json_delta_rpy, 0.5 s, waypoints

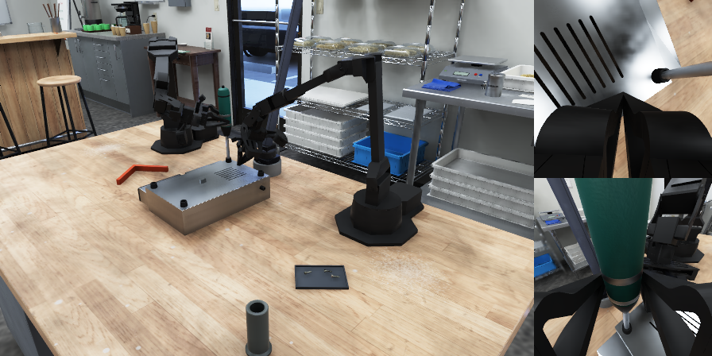R 152 -28 216, -74 60 -31, 64 77 -2, 37. L 150 31 89, 10 -40 -91, -55 -79 29, 0. Camera 943 953 587, -64 -65 -41, -71 71 -2

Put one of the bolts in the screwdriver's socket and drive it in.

{"right": {"position": {"x": 0.8, "y": 0.8, "z": -3.2}, "rotation": {"roll": -0.3, "pitch": 0.3, "yaw": -0.1}, "grip": 0.41}, "left": {"position": {"x": 0.0, "y": 0.0, "z": 0.3}, "rotation": {"roll": -0.1, "pitch": 0.0, "yaw": 0.0}}}
